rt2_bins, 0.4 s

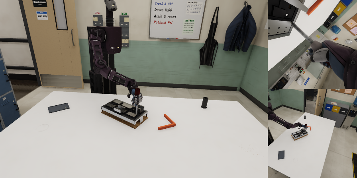R 645 -237 174, 40 -91 -13, 89 42 -18, 0, tips 30 53 87, 16 29 60, 5 27 60, -8 24 57, -18 24 54. Base. Camera 1309 -827 671, -68 61 -41, 66 75 2

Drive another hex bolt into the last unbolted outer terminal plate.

0 127 129 126 128 128 128 255 128 128 128 128 128 128 128 128 128 128 128 128 128 127 127 128 128 128
